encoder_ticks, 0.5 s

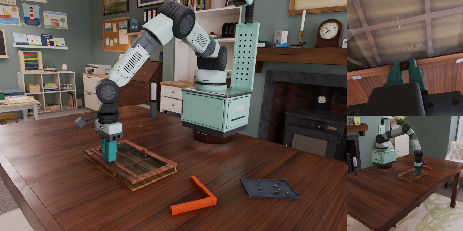R joints -17 65 -26 85 38 40 155, 553 -28 53, 0 0 -100, 2 100 0, 17. Camera 949 649 395, -70 -67 -25, -70 71 3
1858,2783,1751,3010,2484,2499,3810,17

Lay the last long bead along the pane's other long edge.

1861,2788,1754,3010,2487,2493,3806,0
